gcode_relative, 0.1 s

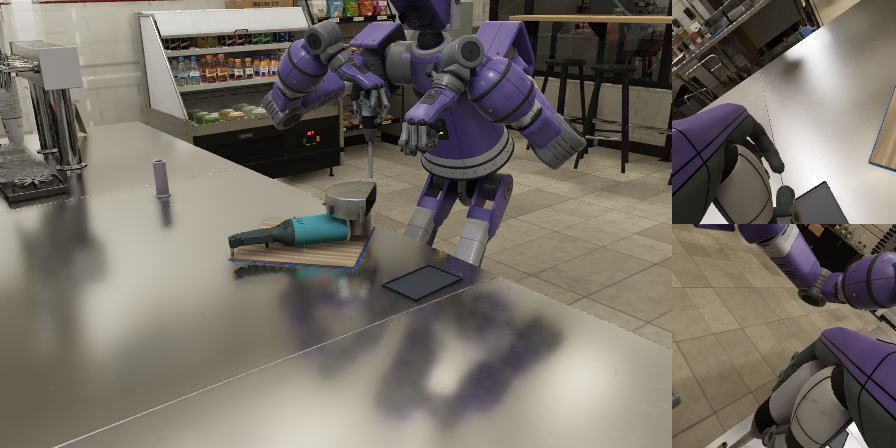R 355 -9 291, -5 3 -100, -24 97 4, 29, tips 15 22 124, 23 66 125, 6 67 126, -10 43 55. L 510 230 258, 0 -1 -100, -98 18 0, 7, tips 17 -31 107, 18 -63 108, 6 -43 74, -10 -40 66. Base. Camera 1578 892 572, -72 -60 -34, -63 77 -2

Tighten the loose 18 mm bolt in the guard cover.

T1 G91 G1 X0.0 Y0.0 Z0.0 A0.0 B0.0 C0.0 S14.3
T2 G91 G1 X0.0 Y0.0 Z0.0 A0.0 B0.0 C0.0 S7.1
